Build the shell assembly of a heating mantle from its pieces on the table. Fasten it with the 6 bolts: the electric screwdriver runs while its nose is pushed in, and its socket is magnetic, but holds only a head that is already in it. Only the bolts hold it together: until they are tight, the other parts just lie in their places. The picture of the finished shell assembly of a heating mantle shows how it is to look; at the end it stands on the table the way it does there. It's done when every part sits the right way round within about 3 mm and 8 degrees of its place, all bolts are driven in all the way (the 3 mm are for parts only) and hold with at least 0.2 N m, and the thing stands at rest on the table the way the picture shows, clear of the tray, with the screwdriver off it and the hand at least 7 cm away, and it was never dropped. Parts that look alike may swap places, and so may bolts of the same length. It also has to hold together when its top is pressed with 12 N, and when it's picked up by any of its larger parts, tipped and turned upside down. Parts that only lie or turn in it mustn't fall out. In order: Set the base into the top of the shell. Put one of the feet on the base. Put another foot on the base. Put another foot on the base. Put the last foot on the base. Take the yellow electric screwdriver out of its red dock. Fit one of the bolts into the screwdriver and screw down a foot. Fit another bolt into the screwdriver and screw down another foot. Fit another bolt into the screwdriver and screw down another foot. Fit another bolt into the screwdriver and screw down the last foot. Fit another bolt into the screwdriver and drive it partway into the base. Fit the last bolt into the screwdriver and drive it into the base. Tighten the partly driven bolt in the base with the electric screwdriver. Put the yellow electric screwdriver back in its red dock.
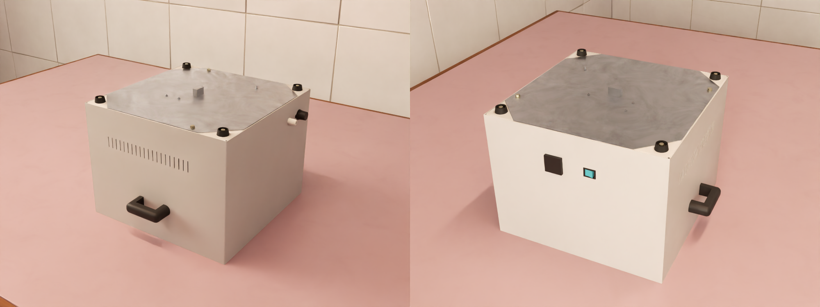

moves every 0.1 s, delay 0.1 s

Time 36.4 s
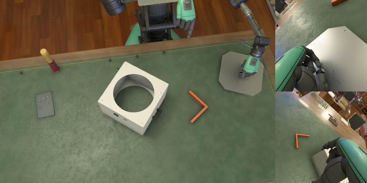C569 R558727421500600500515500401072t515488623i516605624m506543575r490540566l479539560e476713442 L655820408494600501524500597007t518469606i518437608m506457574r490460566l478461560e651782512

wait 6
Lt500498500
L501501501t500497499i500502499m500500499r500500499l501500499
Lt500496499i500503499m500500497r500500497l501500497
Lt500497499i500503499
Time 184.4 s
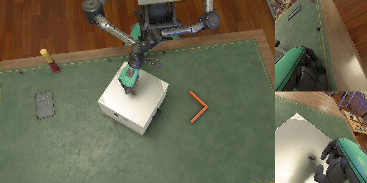C569 R498767362499600499450499413005t518532606i518561608m506543575r490540566l479539559e452733445 L504822433500600500591500540011t518472607i518434608m506457574r490460566l479461560e605784471

L500503500
L499502500
L499502501
L500503501
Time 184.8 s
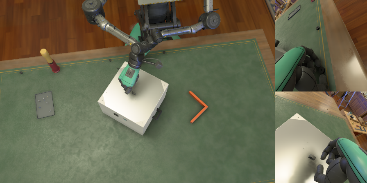C569 R498767362499600499450499413005t518532606i518561608m506543575r490540566l479539559e452733445 L504823432499600500591501540011t518472607i518435608m506457574r490460566l479461560e605784472

L500500500i499500500
hold
hold
hold
hold
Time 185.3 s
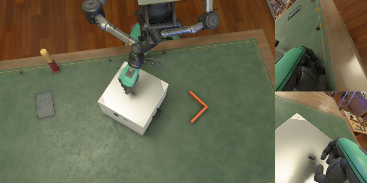C569 R498767362499600499450499413005t518532606i518561608m506543575r490540566l479539559e452733445 L504823432500600500591500540011t518472606i518435607m506457574r490460566l479461560e604784472

hold
Lt500499500i500500501
L501499501
L501500502t500497499i500502499m500500498r500500498l500500498
L500500502m500500497r500500497l500500497
Lm500500497r500500497
Li500501500m500500497r500500497l500500498
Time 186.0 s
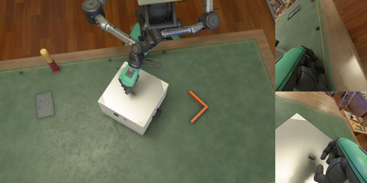C569 R498767362499600499450499413005t518532606i518561608m506543575r490540566l479539559e452733445 L504823433500600500591500540008t518469606i518437607m506456572r490460563l479461557e605784472

Lm500500497r500499498l500499498
Lt500499500r500499498
Li500501500m500500498
Lt500499500l500500499
